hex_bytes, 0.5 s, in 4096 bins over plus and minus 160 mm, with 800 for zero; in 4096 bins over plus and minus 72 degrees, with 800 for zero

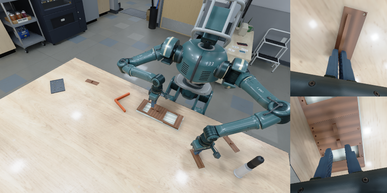R 127 776 694, 0 100 0, -47 0 -88, 26. L 375 838 392, 0 100 0, -97 -1 -25, 4. Base. Camera 1612, 6 71 70, 100 -9 0

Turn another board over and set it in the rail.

87D8D66918229F491F8C97478905A8774759708FFF800800800
